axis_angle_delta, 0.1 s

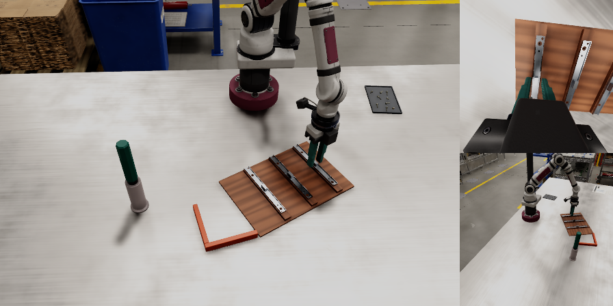R 348 146 795, 0 0 -100, 49 -87 0, 22. Camera 1082 -115 1591, -70 2 -72, 3 100 0

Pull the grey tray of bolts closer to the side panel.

position: 0.0 0.1 0.7
